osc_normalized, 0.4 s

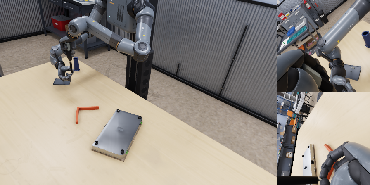R 497 63 156, -53 84 11, 69 50 -52, 0, tips 17 37 107, 24 52 109, 6 44 68, -13 41 60. L 496 60 303, 0 0 -100, -29 96 0, 24, tips 17 -28 123, 25 -68 124, 6 -70 124, -14 -43 57. Base. Camera 923 1168 848, -55 -60 -57, -77 63 9

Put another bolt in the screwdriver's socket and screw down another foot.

[0.000, 0.000, 0.000, 0.000, 0.000, 0.000, 0.92, -0.001, -0.033, 0.001, 0.008, 0.052, 0.002, 0.000, -0.001, 0.025, -0.001, -0.006, 0.015, 0.000, 0.000, 0.000, 0.000, 0.000, 0.000, 0.81, -0.006, 0.000, 0.000, 0.000, -0.001, 0.000, 0.000, 0.000, 0.000, 0.000, 0.000, 0.000, 0.000, 0.000, 0.000]
